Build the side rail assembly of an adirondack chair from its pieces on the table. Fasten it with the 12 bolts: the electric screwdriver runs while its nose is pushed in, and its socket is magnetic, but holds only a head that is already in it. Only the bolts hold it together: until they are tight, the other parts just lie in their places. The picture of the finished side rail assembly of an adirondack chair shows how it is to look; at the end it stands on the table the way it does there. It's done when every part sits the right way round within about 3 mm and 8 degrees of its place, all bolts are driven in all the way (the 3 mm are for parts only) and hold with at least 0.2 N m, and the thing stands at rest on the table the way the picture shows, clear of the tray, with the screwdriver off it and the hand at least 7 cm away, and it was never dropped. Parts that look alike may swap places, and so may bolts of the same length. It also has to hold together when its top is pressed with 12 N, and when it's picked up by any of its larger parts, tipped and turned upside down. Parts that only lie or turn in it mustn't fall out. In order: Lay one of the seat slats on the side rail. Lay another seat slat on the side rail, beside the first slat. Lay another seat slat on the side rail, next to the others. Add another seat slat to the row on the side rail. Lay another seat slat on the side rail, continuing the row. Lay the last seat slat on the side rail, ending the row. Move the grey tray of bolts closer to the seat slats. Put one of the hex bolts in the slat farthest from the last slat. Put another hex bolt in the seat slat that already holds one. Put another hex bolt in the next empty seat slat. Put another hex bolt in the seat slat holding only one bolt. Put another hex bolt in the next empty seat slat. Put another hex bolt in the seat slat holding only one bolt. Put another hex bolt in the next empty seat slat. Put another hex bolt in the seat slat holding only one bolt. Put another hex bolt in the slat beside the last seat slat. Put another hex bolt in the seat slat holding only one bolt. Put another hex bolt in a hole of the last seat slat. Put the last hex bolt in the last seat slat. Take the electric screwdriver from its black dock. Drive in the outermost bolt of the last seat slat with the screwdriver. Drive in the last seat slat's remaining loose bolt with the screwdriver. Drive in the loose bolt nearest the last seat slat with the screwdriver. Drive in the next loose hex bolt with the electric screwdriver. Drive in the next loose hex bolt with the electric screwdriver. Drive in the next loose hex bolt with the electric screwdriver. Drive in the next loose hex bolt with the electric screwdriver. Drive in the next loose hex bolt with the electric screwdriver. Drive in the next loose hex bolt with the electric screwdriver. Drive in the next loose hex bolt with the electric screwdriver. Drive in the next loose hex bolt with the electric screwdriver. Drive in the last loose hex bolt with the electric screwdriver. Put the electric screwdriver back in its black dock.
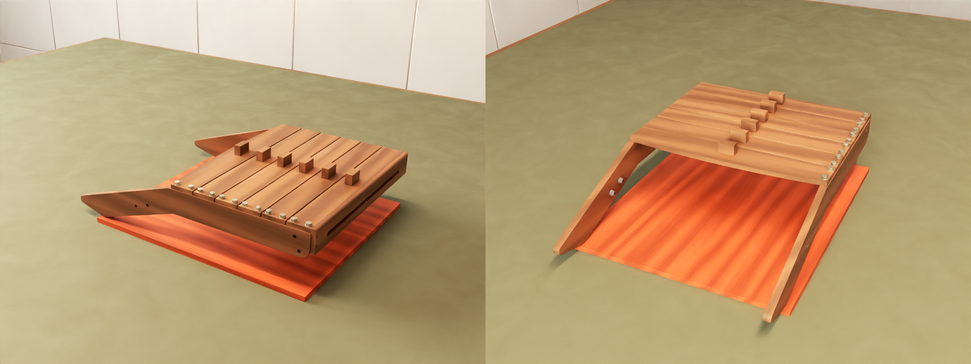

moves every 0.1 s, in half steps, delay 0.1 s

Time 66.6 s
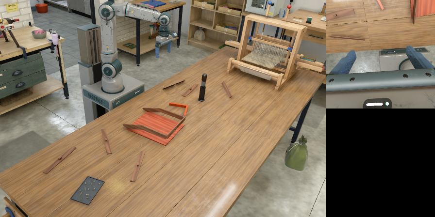C534 R505690692501600501438501422110e419626703

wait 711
R500496500
R500484500e500484500
R500466500e500464500
R500450500e500446500
R500442500e500440500
R500440500e500436500
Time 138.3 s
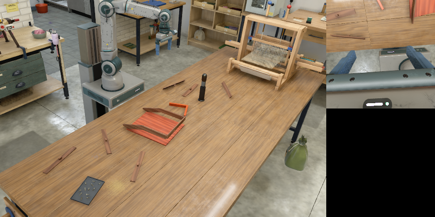C534 R505684692501600500438501422110e419620703

R500444500e500436500
R500454500e500442500
R500470500e500456500
hold
hold
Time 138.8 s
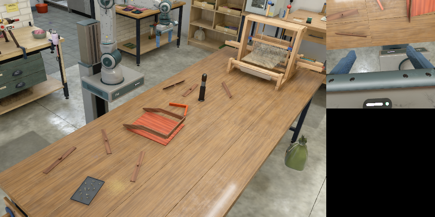C534 R505671692501600500438501422110e419607703

hold
hold
hold
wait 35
R502502500500502500494
R514514505496506504500
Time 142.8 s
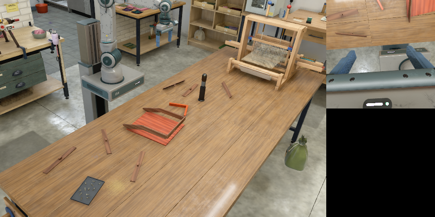C534 R506671692501600500438501422110e419607703

R527528511491512507487
R544542519489520511500
R552552523487524513486
R560560526484528517500
R565564529484530519487
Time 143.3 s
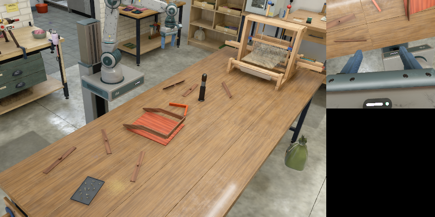C534 R513679696493600494429491431079e431608700

R569564531484532520500
R569564533486532521486
R567562535488532521500
R565564535488532521487
R565564533490532523500
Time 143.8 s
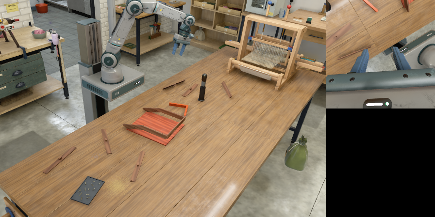C534 R532696705470594486416467457039e469621699

R565566533492530523488
R561562532492528521500
R555556530494528521492
R549548529496524518500
R544544522496520516494
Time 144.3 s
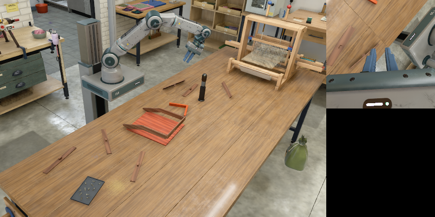C534 R547711713449585490417448482019e495645704

R532534519499516512500
R525526515499512510500
R513514507499508506500
hold
hold
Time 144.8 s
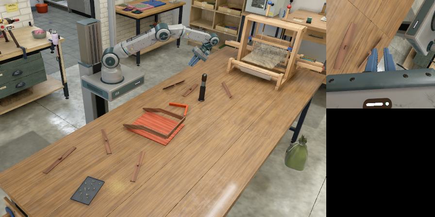C534 R554718717440580494420440492013e504658706

hold
R500500498
R500500500 B500500503
R499498508500498500500 B500500510
R498500522500496500500 B500500521
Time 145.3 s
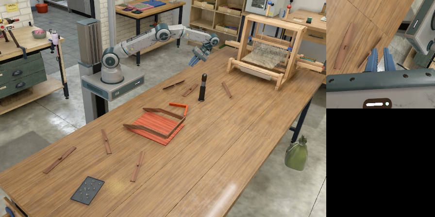C534 R554718718440580494420440492013e504658707

R498500540500492500500 B500500532
R495500550500490500500 B500500542
R493500550500490500500 B500500550
R491500545500490500500 B500500557
R490498539500492498500 B500500564
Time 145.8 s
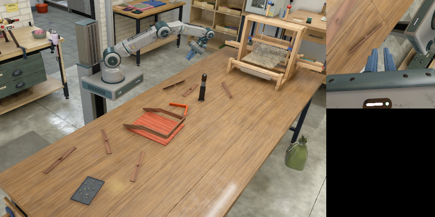C534 R549718750443580481424440474013e502660727

R488498537500492500500 B500500571
R487498533500494500500 B500500577
R485500531500494500500 B500500582
R485500525500494500500 B500500586
R486500519 B500500588
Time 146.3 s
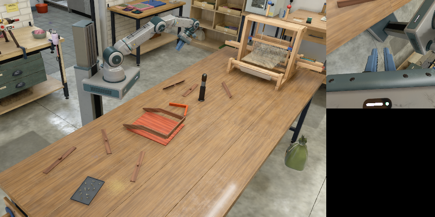C534 R531718789451580465435440454013e495660751

R490500515500496500500 B500500589
R493500509 B500500589
B500500588
R500500498 B500500586
R507500495 B500500582
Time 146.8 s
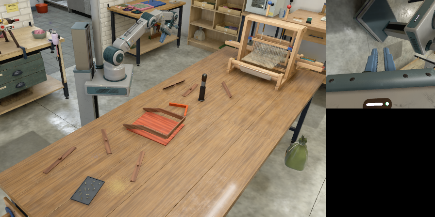C534 R495718828467580450455440434013e473661781

R511500491502502500500 B500500577
R515500487502504500500 B500500571
R522498484500506500500 B500500565
R528498485500506500500 B500500557
R532500485500506500500 B500500549
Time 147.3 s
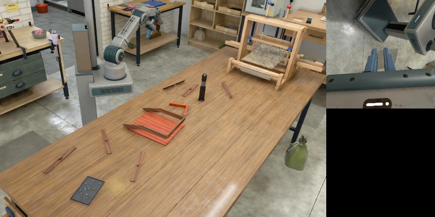C534 R471718842477580445469440426013e459660791

R536500482500508500500 B500500539
R540500480500510500500 B500500530
R542498480500510500500 B500500520
R544498480500510500500 B500500510
R544500480500508500500 B504500502
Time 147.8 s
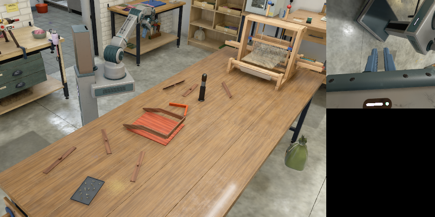C534 R465718845479580444472440425013e453659795

R540500482500508500500 B514500499
R529500487500506500500 B528500499
R519502494 B541500500
B552500500
B560500500
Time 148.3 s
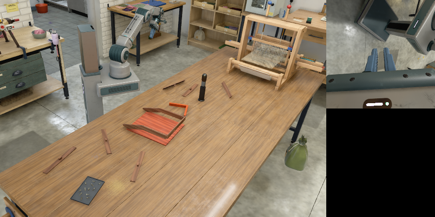C534 R483718847477580445468441426013e466658796

R500500500 B566500500
B569500500
B569500500
B565500500
B559500500
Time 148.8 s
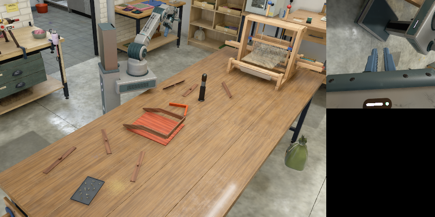C534 R514718860477580445468440426013e496658809

B550500500
B539500500
B527500500
B513500500
R498498498 B504500497
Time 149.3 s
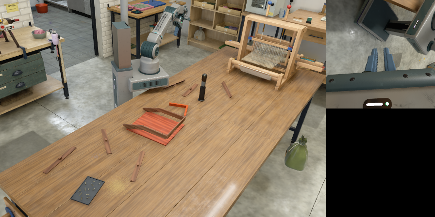C534 R534718868476580445469440426013e519658818

R505498494500502500500 B501500490
R519498488500504500500 B503500479
R540502482500508500500 B505500467
R547500475500510500500 B506500456
R545498472500510500500 B507500449
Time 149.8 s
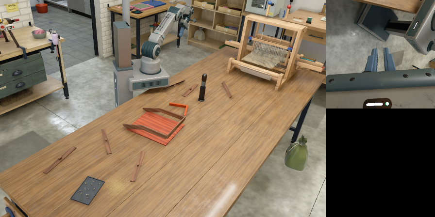C534 R548718861471580448461440430013e525657815

R539500472500510500500 B509499442
R533500473500508500500 B511499435
R529500475500508500500 B512499428
R524500476502506500500 B512499423
R521500476500506500500 B512499418
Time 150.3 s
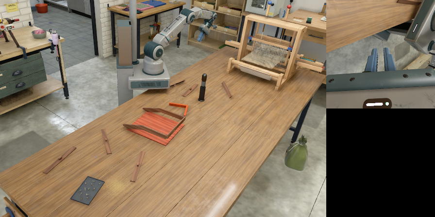C534 R585718835457580458442440444013e549656798

R518498478500506500500 B513499414
R514500481 B514499412
R510500485500504500500 B514499411
R503500488 B514499411
B514499411
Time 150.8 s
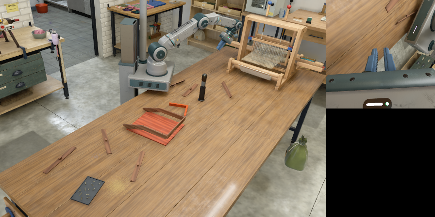C534 R620718787445580477426440469013e575656764

B513499414
R499500506 B512499418
R497500514500498500500 B512499423
R496500522500496500500 B512499429
R495500526500494500500 B510499436
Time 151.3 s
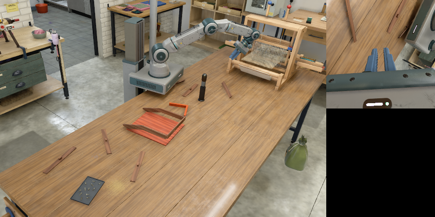C534 R634718750441580491421440488013e583656741

R495498530500494500500 B509499444
R494498536500492498500 B507499452
R498500538500492500500 B506499461
R500500542500492500500 B505499470
R499500546500490500500 B504499480
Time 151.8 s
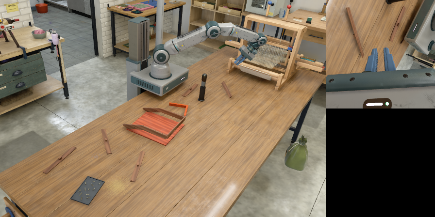C534 R638718730440580499420440498013e586656725

R499500548500490500500 B502499490
R499498548500490500500
R500498542500492500500
R499500528500494500500
R499500514
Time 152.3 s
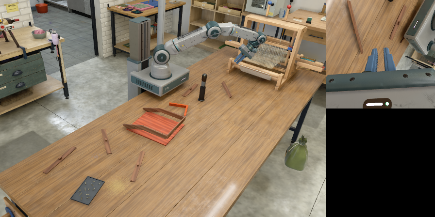C534 R638718737440580495420440493013e588658727

hold
hold
R500500500
hold
hold
hold
B500500500
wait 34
R500516500
R500536502
R500562504
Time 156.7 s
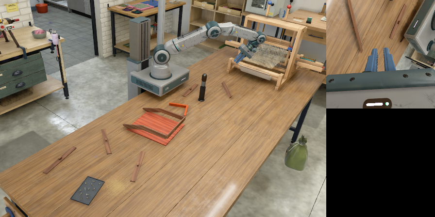C534 R638719738441580495420440493013e588658729

R499576506
R501592506
R501602508
R499604508500498500500
R497596506
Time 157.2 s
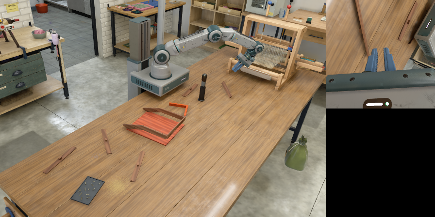C534 R638739740440580495420440493013e591666730

R498584502
R496574500
R494558501
R492546501
R494528501
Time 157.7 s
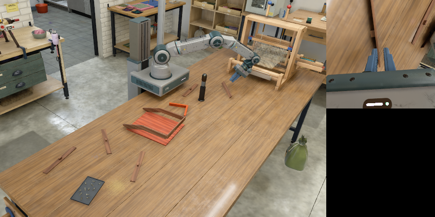C534 R637760741440580494420440492013e595676731

hold
hold
hold
hold
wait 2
R500500498
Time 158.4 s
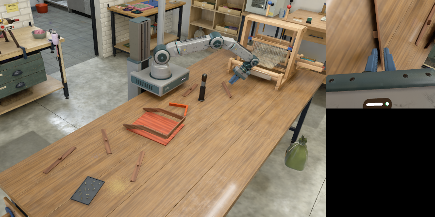C534 R637763741440580494420440492013e595677731

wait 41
R498502500
R488516499
R480528498
R474534497
R476532498
R480528498
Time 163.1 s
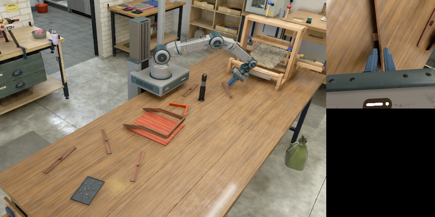C534 R634767740440580494420440492013e595676730

R486520499
R492510499
hold
hold
R500500500500500500495
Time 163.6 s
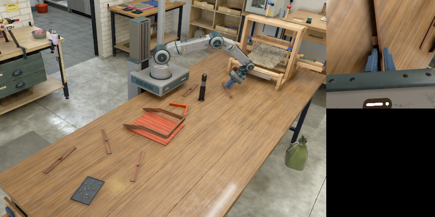C534 R631772740440580494420440492013e595676730

hold
R500500500500500500497
hold
R498498500
R498494500
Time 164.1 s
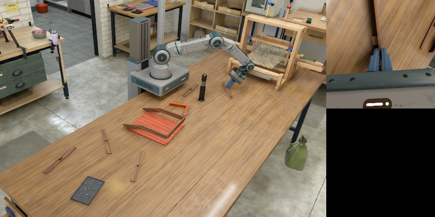C534 R631772740440580494420440492004e595676730

R500488500
R500482500500500500504
R500482500
R500488500
hold
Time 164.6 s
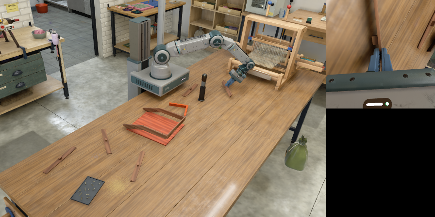C534 R630769740440580494420440492004e594673730

hold
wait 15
R500496498500500498500
R499488494501496494500
R498478484501492486500
R492472463504488480500e473428473
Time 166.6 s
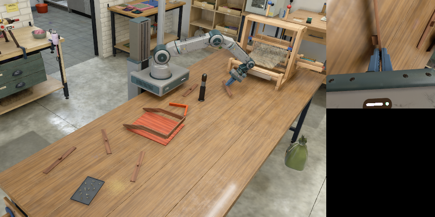C534 R631768740442581494419441492004e593671730

R488468439504486476500
R482468418505484472500
R477468407505482470500
R476472401507480469500
R476478399509480469500
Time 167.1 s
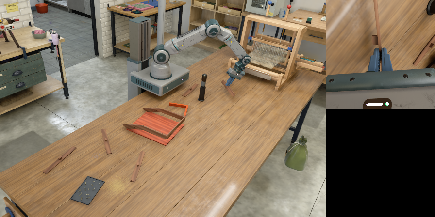C534 R626760722464593491410463477004e580646718

R478484401511480469500
R477488405511480469500
R479494409511480469500
R477498411513480469500
R474498415515480471500
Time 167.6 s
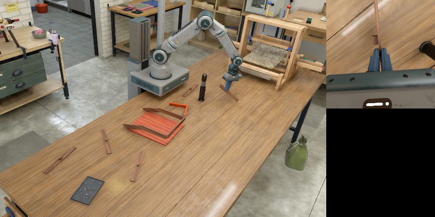C534 R621757700489599496409488460004e568635706

R468498416515480471500
R464500420517480472500e424490396
R457500423519480472500
R451500425521480472500
R447498428521480472500
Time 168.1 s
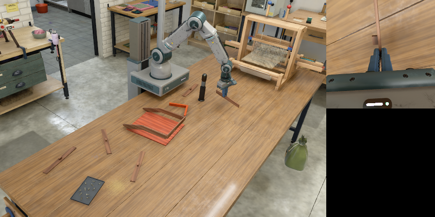C534 R613757679514599510418517445004e551631682

R445502430521480472500
R443508430523480474500
R443516430523478474500
R443522432524480476500
R444528434524480478500
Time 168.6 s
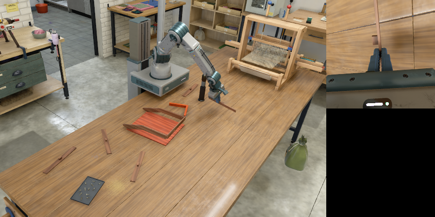C534 R599758661532590531436544437004e522641653

R446532436524482478500e397608425
R451534443522482482500
R457532451520486486500
R468532463515488489500
R475532473511492491500
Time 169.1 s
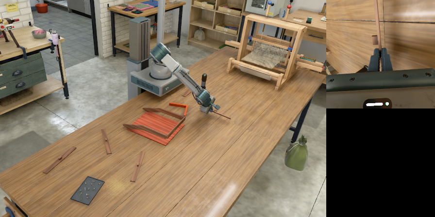C534 R587766646539575553455566440004e500666636

R483528484
R494524495502498498500
R500514500
hold
hold
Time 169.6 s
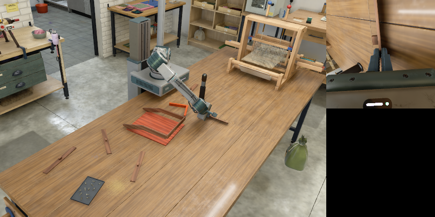C534 R583773642540570559461571442004e497676632

hold
hold
R500500500
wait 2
R500500500500500500514
R500500500500500500507
hold
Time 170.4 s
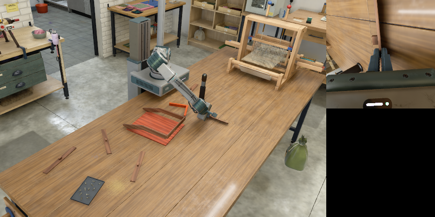C534 R583773642540570559460571442018e497676632

hold
hold
R498500498
R496500496
R495500491
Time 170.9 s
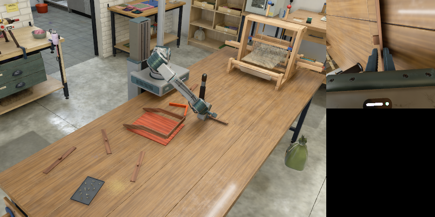C534 R583773642540570559460571442011e497676632

R493500491
R493500491
R493500491
R493500489
R491494487500502502500
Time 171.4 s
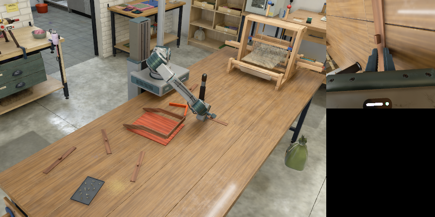C534 R581773639540570559460571442011e496676632

R491480487496508502500
R493470487494514503500
R499472490491520507500e486456517
R503480490491526509512
R507488495489530511500
